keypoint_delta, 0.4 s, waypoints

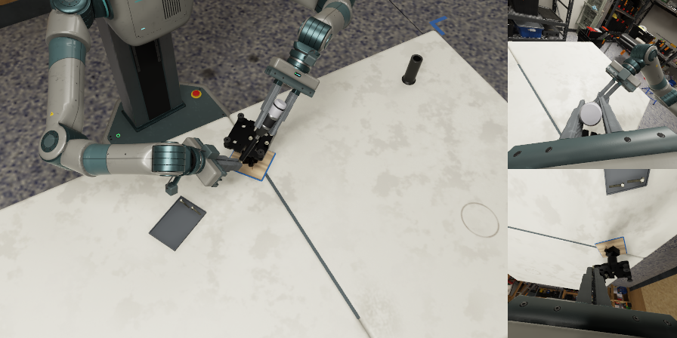R -34 1179 746, 55 72 41, -58 -1 81, 4. L 45 1076 796, -46 59 -66, -85 -51 13, 33. Base. Camera 2128, 1 85 53, 100 -1 0

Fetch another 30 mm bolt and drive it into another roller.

R501497502499500504504500497 L491494500538520487506513515 B500500500
